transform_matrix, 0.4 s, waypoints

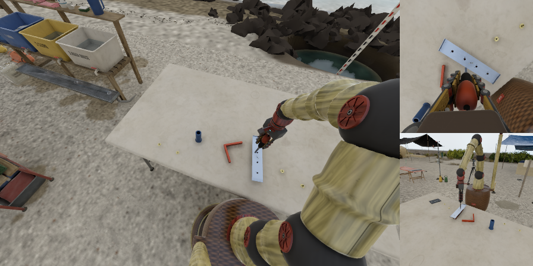R 483 -76 208, 0 1 -100, -84 -54 0, 31. Base. Camera 45 201 938, 52 8 -85, 16 -99 0
matrix: 0.544 -0.839 -0.002 0.483 -0.839 -0.544 0.012 -0.076 -0.011 -0.005 -1.000 0.208; gripper: 0.031
base: 0.000 0.000 0.000

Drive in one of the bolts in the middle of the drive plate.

matrix: 0.545 -0.838 -0.007 0.475 -0.838 -0.545 0.002 -0.114 -0.005 0.005 -1.000 0.186; gripper: 0.015
